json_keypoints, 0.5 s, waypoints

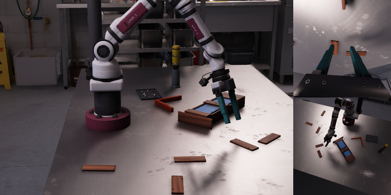R 438 -161 68, 24 -34 -91, 80 60 -1, 46. Camera 49 -1636 621, 6 95 -30, 100 -6 -1
{"arm": {"points": [408.7, -120.9, 176.9, 411.1, -181.0, 67.8, 464.4, -141.4, 67.4]}}

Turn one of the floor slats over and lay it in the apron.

{"arm": {"points": [409.9, -172.2, 125.8, 416.1, -240.2, 21.7, 471.1, -203.0, 21.8]}}
